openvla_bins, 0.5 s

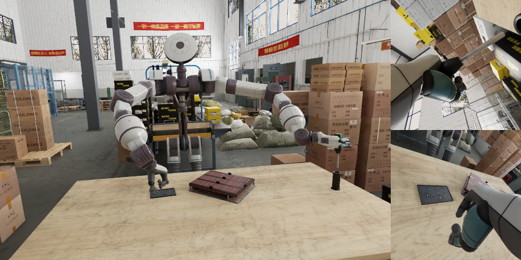R -186 308 1246, 4 98 20, 53 -19 82, 9, tips 24 37 134, 26 79 136, 9 54 92. L 877 64 1381, 99 -7 12, -12 -11 99, 0, tips 47 -75 129, 30 -49 83, 8 -48 82. Base. Camera 630, -3 -98 -19

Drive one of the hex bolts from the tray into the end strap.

128 128 128 128 128 128 18 128 128 128 128 128 128 128 128 128 128 128 128 128 128 128 0 128 128 128 128 127 128 128 128 128 128 128 128
